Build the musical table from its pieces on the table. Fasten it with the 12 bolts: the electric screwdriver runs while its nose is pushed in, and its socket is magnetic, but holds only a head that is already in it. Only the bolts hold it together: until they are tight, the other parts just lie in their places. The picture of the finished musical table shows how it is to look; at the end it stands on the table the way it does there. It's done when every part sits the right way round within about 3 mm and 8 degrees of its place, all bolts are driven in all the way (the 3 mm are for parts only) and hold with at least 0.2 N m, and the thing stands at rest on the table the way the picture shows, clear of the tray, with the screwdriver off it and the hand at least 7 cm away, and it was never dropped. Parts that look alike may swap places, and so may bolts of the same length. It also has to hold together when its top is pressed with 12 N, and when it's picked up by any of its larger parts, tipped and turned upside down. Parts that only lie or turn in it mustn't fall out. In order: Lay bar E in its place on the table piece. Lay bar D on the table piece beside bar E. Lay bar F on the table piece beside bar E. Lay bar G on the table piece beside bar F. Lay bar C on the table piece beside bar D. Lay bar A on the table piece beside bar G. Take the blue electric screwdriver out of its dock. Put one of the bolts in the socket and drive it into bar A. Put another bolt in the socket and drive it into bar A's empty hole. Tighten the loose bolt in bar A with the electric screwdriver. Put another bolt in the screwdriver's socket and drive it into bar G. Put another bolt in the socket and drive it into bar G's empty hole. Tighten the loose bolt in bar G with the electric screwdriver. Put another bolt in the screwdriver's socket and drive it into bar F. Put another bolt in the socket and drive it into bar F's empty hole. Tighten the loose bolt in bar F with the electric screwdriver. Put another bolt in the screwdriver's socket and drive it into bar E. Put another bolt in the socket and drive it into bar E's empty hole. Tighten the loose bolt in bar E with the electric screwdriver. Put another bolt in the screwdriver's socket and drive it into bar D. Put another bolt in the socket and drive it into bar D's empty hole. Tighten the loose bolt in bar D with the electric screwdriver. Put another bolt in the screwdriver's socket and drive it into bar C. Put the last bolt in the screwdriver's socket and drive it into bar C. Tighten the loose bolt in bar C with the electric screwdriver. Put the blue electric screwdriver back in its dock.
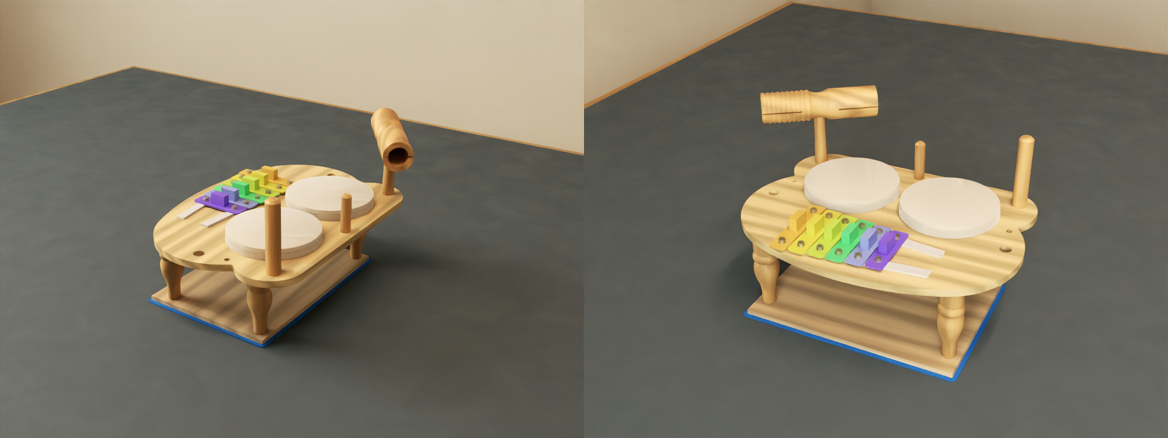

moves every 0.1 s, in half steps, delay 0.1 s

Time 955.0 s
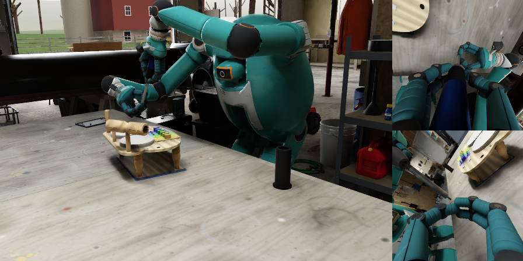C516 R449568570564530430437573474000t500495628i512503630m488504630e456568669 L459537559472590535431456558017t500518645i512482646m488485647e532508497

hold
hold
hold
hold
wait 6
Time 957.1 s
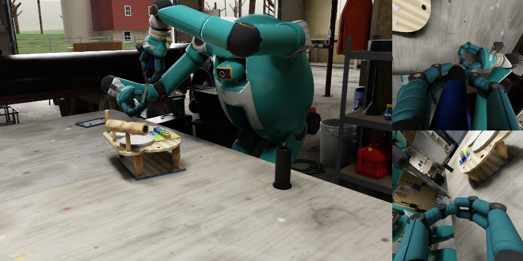C516 R449568571565530430437573474000t500495628i512503630m488504630e456568669 L460536556474591533428459557017t500518645i512482646m488485647e533507496

R478494523507502496500 L516500458496488489500
R463494532520508490500 L516500458496488489500
R453500540541516482500 L520502455495488487500
R445506543558524476500 L520502455493486487500
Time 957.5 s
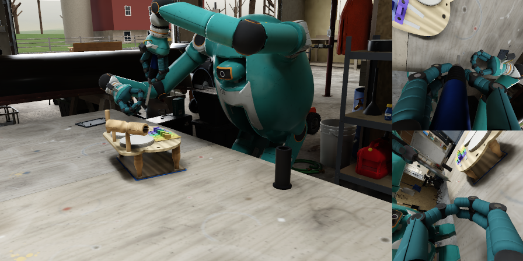C516 R443567576563535431441579486000t500495628i512503630m488504630e452563673 L464537548479594528421467552017t500518645i512482646m488485647e536505494

R443516542568532472500 L516500456493486487500
R443516540569538470500 L514498456494488489500
R445516540568542472500 L516500456494488489500
R445514540568546474500 L518500456494486489500
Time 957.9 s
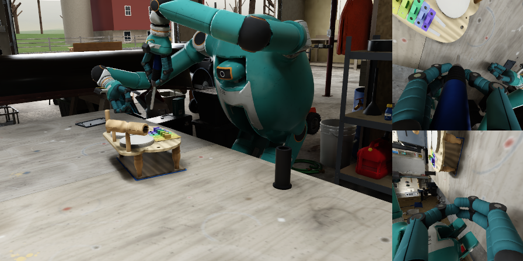C516 R429571587555557439467582547000t500495628i512503630m488504630e445550678 L468537537486597521413478544017t500518645i512482646m488485647e539503492

R445514540567550477500e479454506 L518500458494486489500
R445514540563556479500 L518502458492486489500
R447516539561558480500 L518502456492486489500
R447514539558560482500 L518500456492486489500
